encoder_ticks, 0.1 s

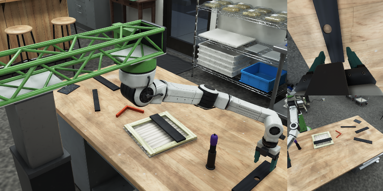R joints 4 70 94 45 -78 -73 126, 846 -326 50, 0 0 -100, -4 100 0, 71. Torso joints 467. Base. Camera -320 -838 1077, 55 68 -49, 78 -63 -1
2098,2842,3118,2556,1158,1217,3482,71,467,0,0,2048

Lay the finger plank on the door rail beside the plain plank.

2105,2822,3118,2540,1170,1237,3487,71,467,0,0,2048
